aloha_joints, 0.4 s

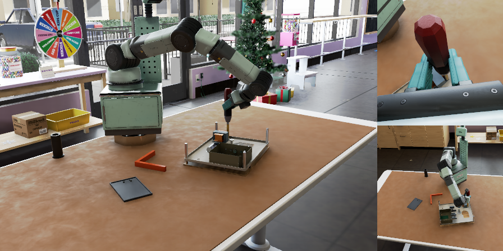R joints -46 70 30 68 5 93 38, 124 413 175, -73 -42 -55, -50 87 0, 31. Camera 1654 178 572, -95 4 -30, 5 100 -2
[-0.807, 1.215, 0.528, 1.195, 0.090, 1.620, 0.671, 0.33]

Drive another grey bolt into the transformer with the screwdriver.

[-0.809, 1.224, 0.525, 1.193, 0.089, 1.621, 0.672, 0.00]
